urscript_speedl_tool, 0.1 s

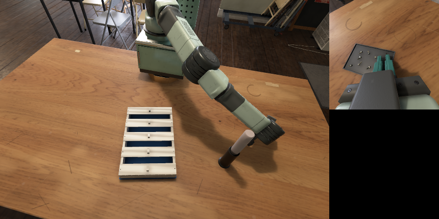R 486 628 421, 50 65 58, 76 0 -65, 11. Camera 651, 3 79 62, 100 -4 0

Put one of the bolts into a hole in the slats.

speedl(in_tool([-0.001, 0.004, 0.005, 0.00, 0.00, 0.00]), a=5)
rq_move(226)
